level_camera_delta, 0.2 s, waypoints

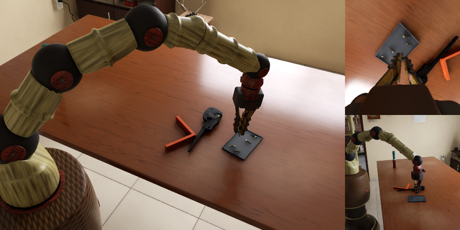R 248 837 913, -6 100 5, -99 -6 -9, 8. Base. Camera 901, 0 65 76, 100 0 0

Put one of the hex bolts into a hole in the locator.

R488496516522488514497 B500500500
